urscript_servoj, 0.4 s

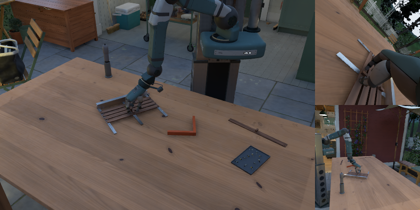R joints 66 59 115 -34 -7, 276 -460 29, -4 -9 -100, 49 -87 6, 16, tips 15 24 124, 15 67 126, 7 44 73. Torso joints 711. Base. Camera 1504 -307 880, -83 -2 -55, -2 100 -1
servoj([1.1524, 1.0211, 2.0154, -0.6001, -0.1160])
rq_move(211)
set_thumb([0.015, 0.024, 0.124])
set_index([0.015, 0.067, 0.126])
set_middle([0.007, 0.044, 0.073])
set_torso([0.711])
set_base([0.000, 0.000, 0.0000])

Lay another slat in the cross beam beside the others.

servoj([1.1585, 0.9579, 2.0812, -0.6021, -0.1141])
rq_move(216)
set_thumb([0.015, 0.026, 0.125])
set_index([0.015, 0.068, 0.126])
set_middle([0.007, 0.044, 0.074])
